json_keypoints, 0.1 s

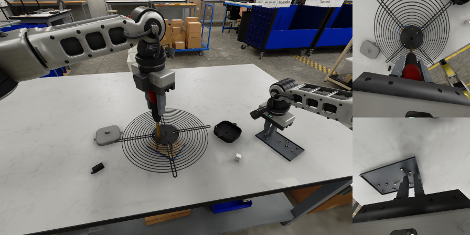R 572 -382 784, 9 -20 -98, 90 44 -1, 14. L 487 59 968, 0 0 -100, -67 -74 0, 35. Base. Head 0 40. Camera 125 0 1233, 77 0 -64, 0 -100 0
{"right": {"points": [561.8, -358.3, 901.5, 556.9, -389.4, 784.5, 587.1, -374.7, 784.2]}, "left": {"points": [486.1, 59.1, 1088.0, 468.3, 38.5, 968.0, 504.9, 79.0, 968.1]}, "base": [0.0, 0.0, 0.000], "head": [0.000, 0.697]}

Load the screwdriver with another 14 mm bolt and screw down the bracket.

{"right": {"points": [561.7, -359.4, 892.5, 556.9, -390.4, 775.5, 587.1, -375.7, 775.2]}, "left": {"points": [486.0, 59.0, 1091.0, 472.4, 41.4, 971.0, 500.7, 76.0, 971.1]}, "base": [0.0, -0.1, 0.000], "head": [-0.002, 0.697]}
